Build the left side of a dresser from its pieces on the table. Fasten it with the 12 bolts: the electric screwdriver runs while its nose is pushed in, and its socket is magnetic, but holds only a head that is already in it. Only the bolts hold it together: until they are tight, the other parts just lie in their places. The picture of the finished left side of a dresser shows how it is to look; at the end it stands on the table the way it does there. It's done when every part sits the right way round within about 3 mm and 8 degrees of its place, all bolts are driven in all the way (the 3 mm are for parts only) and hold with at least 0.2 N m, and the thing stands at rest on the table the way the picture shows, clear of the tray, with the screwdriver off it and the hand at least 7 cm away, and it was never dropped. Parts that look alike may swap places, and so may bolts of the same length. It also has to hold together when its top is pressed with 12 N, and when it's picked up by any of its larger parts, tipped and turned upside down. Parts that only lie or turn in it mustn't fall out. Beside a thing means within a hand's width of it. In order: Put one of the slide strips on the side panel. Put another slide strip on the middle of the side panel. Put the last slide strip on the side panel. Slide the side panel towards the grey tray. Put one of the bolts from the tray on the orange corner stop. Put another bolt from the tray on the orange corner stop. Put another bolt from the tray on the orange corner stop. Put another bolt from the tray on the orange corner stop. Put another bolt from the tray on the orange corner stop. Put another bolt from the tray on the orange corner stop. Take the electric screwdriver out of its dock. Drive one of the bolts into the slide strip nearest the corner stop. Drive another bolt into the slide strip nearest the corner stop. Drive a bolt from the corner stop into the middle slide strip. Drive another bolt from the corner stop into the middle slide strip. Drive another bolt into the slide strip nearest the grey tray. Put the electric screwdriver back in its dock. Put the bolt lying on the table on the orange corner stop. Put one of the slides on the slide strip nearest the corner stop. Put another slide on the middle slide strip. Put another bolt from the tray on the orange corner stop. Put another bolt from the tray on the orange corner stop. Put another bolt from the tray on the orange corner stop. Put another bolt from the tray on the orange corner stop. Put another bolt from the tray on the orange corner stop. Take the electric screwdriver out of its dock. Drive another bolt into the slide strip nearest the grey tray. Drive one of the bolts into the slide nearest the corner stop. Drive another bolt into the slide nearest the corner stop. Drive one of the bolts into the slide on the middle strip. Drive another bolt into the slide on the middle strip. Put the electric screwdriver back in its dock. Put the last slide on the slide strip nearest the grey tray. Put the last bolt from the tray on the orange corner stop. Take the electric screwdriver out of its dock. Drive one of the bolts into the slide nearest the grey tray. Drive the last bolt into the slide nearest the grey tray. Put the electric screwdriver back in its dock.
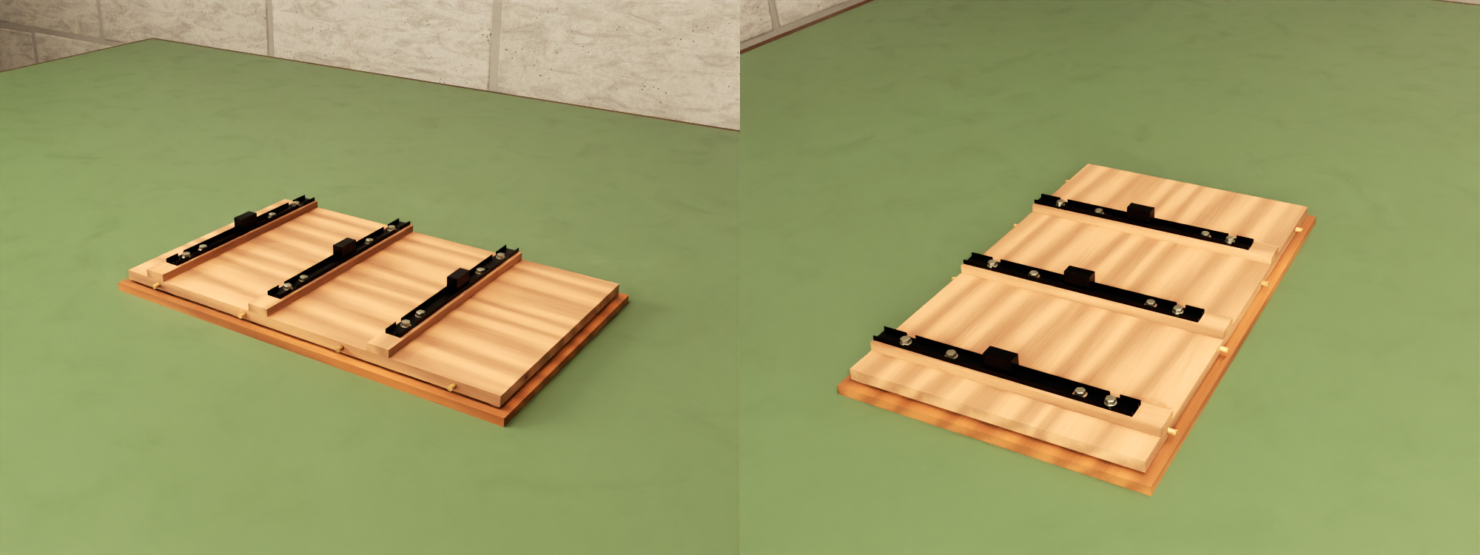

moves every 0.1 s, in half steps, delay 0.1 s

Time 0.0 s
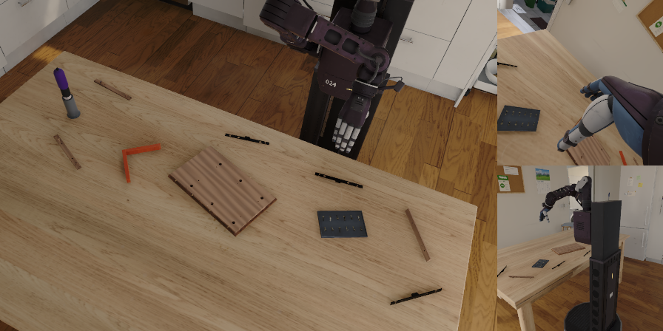C552 R582713442499600501459500409081t513490603i518589604m503590605r489590602l476588586e531658493

R502500500
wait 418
R502492500
R502482500e500482500
R502466502e500466500
R502454502e500450498
R502446502e500442498
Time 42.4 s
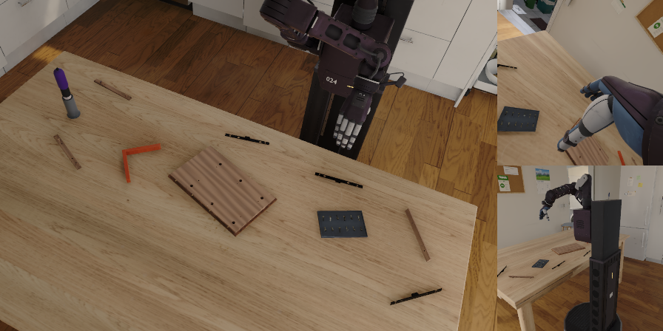C552 R582709442499600501459500409081t513490603i518589604m503590605r489590602l476588586e531655494

R502436500e500434498
R502428500e500426496
R502422500e498418494
R502422500e497412492
R502424500e495408486
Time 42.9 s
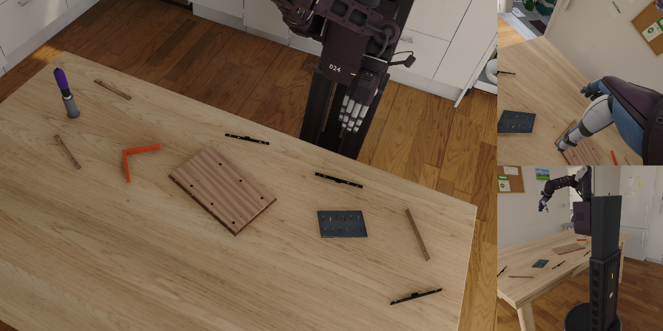C552 R582692442499600501458500409081t513490603i518589604m503590605r489590602l476588586e531640495

R502428500e493406481
R502434502e492410475
R502442500e490414473
R502454500e490422469
R502468500e490434469
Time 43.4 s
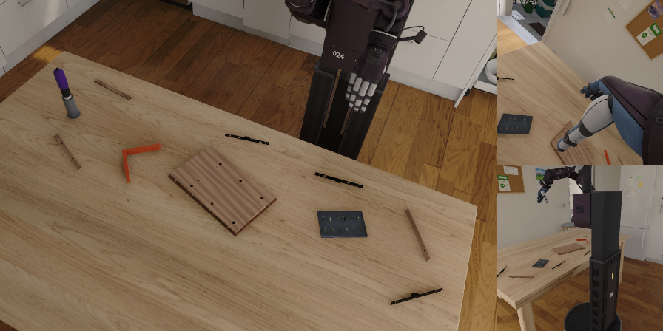C552 R582676442499600501458500409081t513490603i518589604m503590605r489590602l476588586e532626497

R502484500e490452471
Re492466475
hold
hold
hold
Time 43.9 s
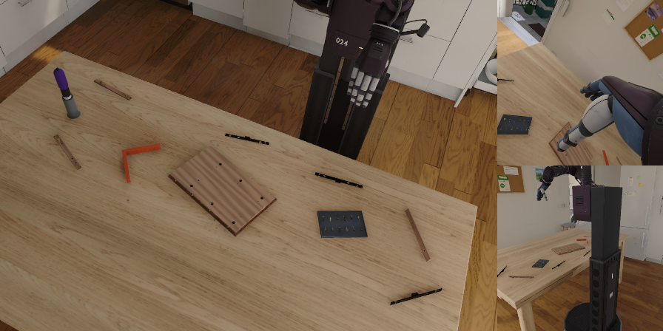C552 R582673442499600501459500409081t513490603i518589604m503590605r489590602l476588586e531618494

hold
hold
hold
B500501502
B501503509
B502507519
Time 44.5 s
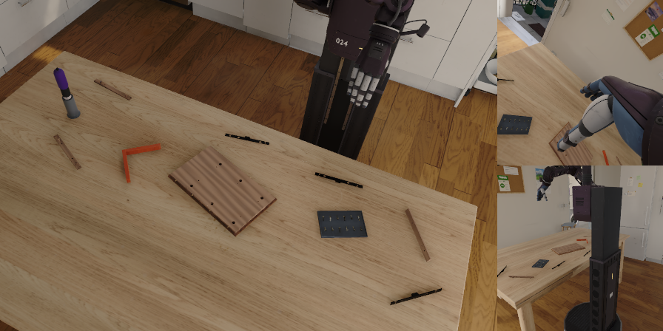C552 R582673442499600501459500409081t513490603i518589604m503590605r489590602l476588586e531618494

B503512530
B504516542
B505520552
B506523560
B506526567
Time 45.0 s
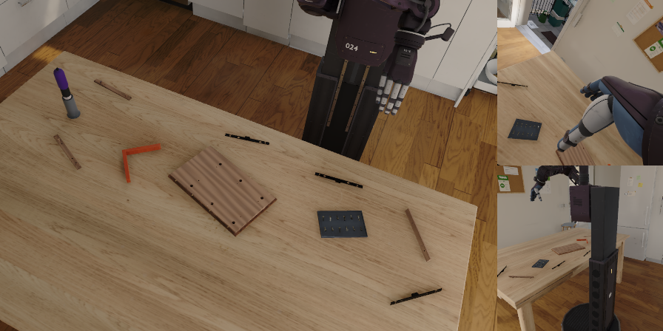C552 R600673437499600501470500405081t513490603i518589604m503590605r489590602l476588586e543618482

B506528573
B507530579
B507531581
B507532583
B507532583
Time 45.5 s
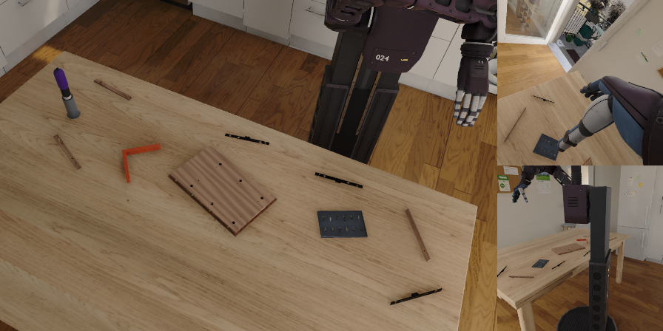C552 R641673431499600501496500400081t513490603i518589604m503590605r489590602l476588586e574618460

B507531581
B506530579
B506528574
B506526568
B506523560
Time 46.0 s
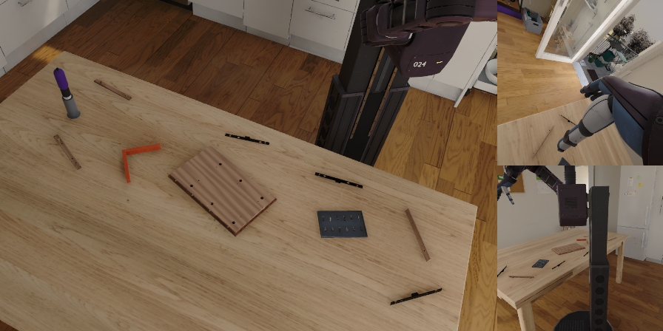C552 R685673439499600500525501403081t513490603i518589604m503590605r489590602l476588586e612618447

B505520552
B504517543
B503513533
B502508521
B501503510
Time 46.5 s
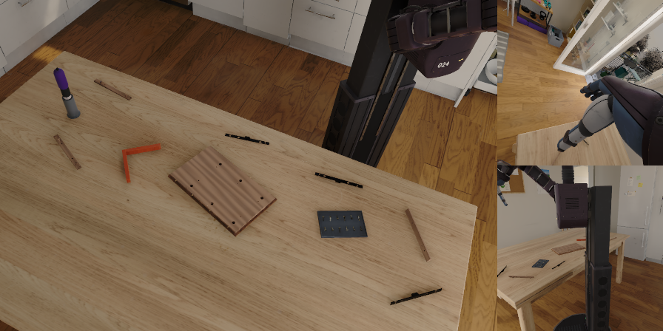C552 R711673450499600500542501409081t513490603i518589604m503590605r489590602l476588586e638618445

hold
hold
hold
hold
hold
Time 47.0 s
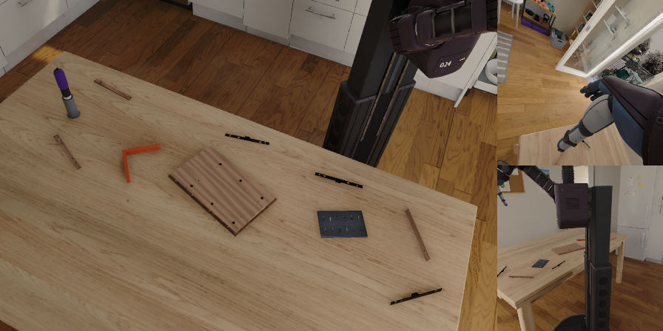C552 R712673451499600500543500410081t513490603i518589604m503590605r489590602l476588586e640618445

hold
hold
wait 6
Ri499500500m500489500r500496501
Ri497500500m500467492r500476499l501487505
Ri496500500m501452473r501449481l504461502
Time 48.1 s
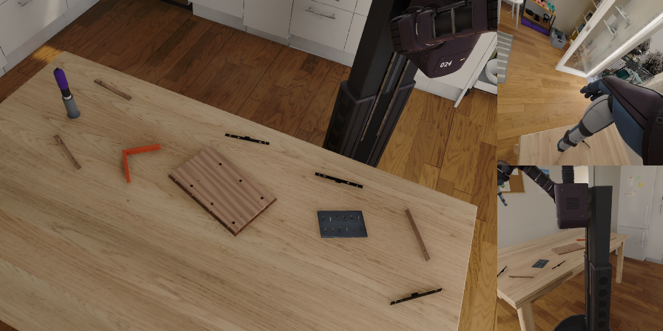C552 R712673451499600500543500410081t513490603i517589604m503584605r489588603l476588586e640618445

Ri496500500m502459461r502449459l506446482
Rm502478465r503469456l505458462
Rl503482463
Rm500499493r500500489
Rr500500496l500501495
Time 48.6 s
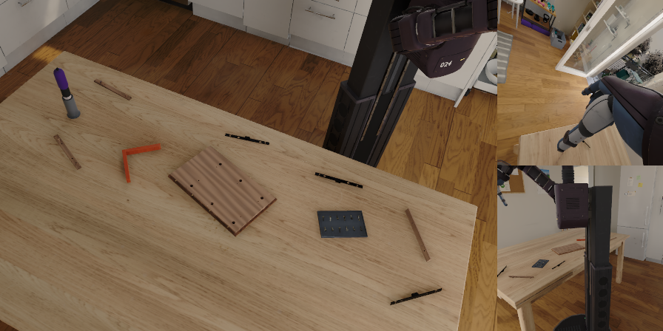C552 R712673451499600500543500410060t513490603i513588604m505536563r492534558l482532554e640618445

Rl500500498
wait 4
R500504502t500506501i500494501
R492520497500494502500t500512501i500488501e492498499
R483540493502488504500t500514501i500488501e482494499
R469562486504480506500t500513500i500492499e472494496
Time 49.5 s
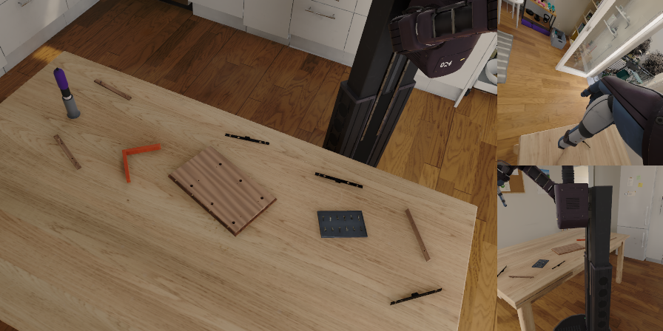C552 R712674451499600500544501410052t513495604i513581606m505536563r492534555l482532551e639618445

R459578479506476506500t500512500i500493499
R454590474508476505500t500513500i500490500e461532457
R454594474510478501500t500513500i500488500
R454598474510478499500t500506500e453568436
R454598474512480497500t500508499i500491499m500500499r500500499l501500499
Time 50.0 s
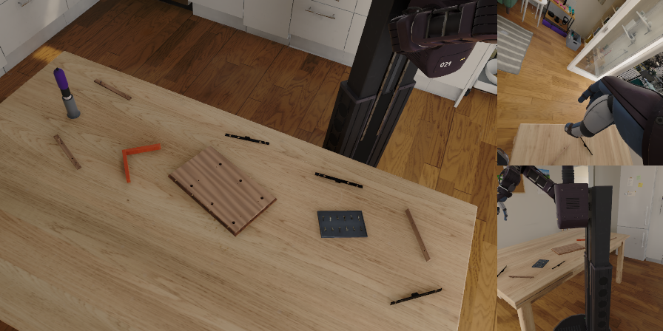C552 R702693446495600504560507420024t513514605i513566606m505536563r492534555l482532551e631622438

R454598474512482495500t501520494i502479494m500500497r500500498l501500498
R454598474513486491500t503532488i504469487r500500497
R454598476511488489500t503528489i504474489m500500497l501500498
R452598476511490489500t499487504i498514505m500500502r500500502l500500501e432588467
R452598476509492489500r500500502
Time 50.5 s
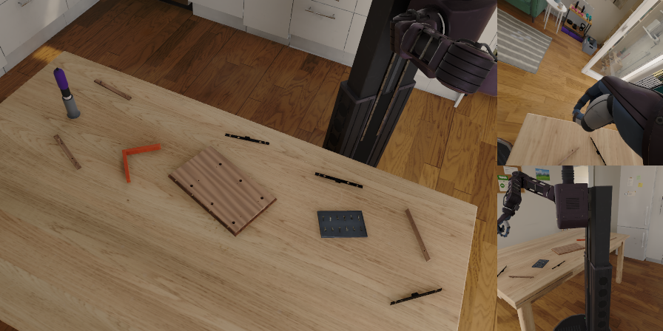C552 R691717439499599514571510430000t513536600i516543600m505536560r492533553l483533549e617643424

R450598474507492486500m500500502
R452596476503490484500m500500501r500500501
R452592476499486484500e415600508
R452594476495482486500
R452596476491478485500
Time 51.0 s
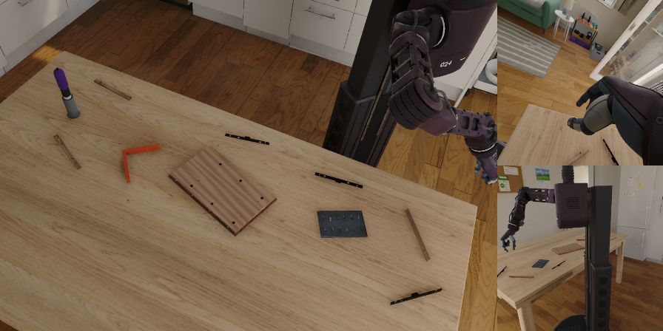C552 R679741433509598519578505438014t512521604i513558606m505536562r492533555l482532550e599666422

R451594478487472487500
R450596478483464491500
R452596476480454496500
R458596477478446500500
R463588479480442504500
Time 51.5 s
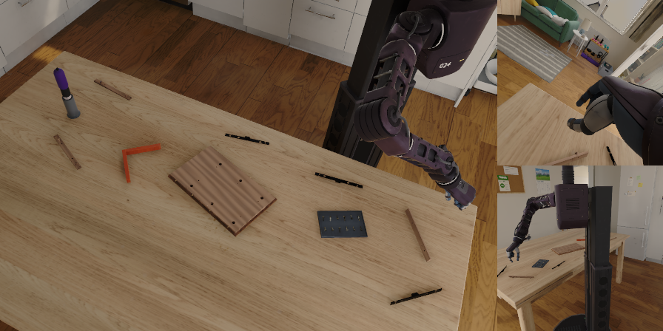C552 R667764427513598511592492461014t513520604i513558606m505536562r492533555l482533550e587682426

R469578484481442509500
R473564486483448513500
R479556490487456513500
R484554495491468511500
R492554499493480508500
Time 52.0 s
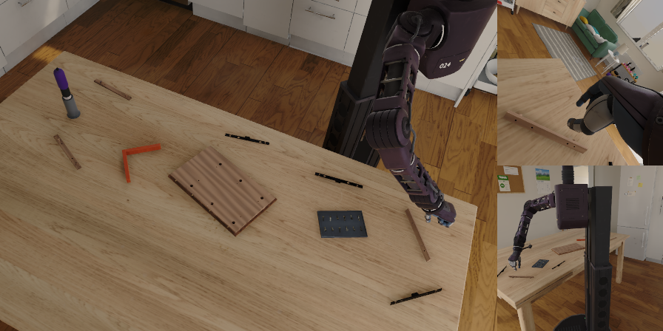C552 R659783423504600501600496506014t513520604i513558606m505536562r492533555l482533550e595687424

R496548502
R500534500
R500518502
hold
hold
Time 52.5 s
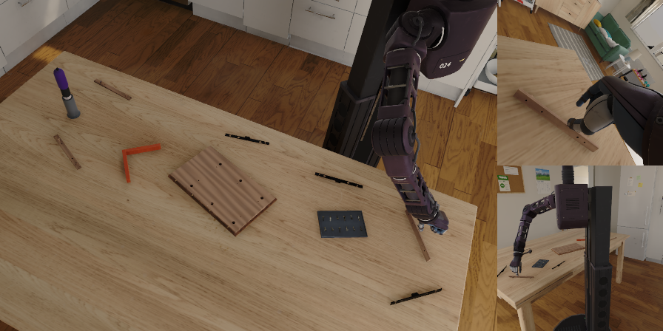C552 R657793422500600498599500515014t513520604i513558606m505536562r492533555l482533550e600694425

hold
hold
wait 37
R500504502
R494518500502500500500
R492528501
